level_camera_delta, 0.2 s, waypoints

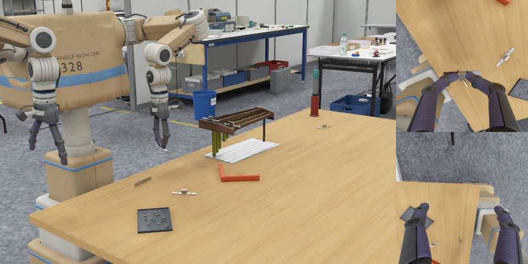R -428 425 1340, -8 100 6, -77 -10 63, 126, tips 0 -74 146, 0 74 147. L -138 509 1678, 0 100 -1, 47 -1 -88, 13, tips 0 15 146, 0 -14 147. Base. Camera 640, -1 27 96, 100 3 0

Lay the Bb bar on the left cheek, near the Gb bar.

R500500500500500500500t500500500i500500500 L520420530501495501488t500491497i500515494 B500500501
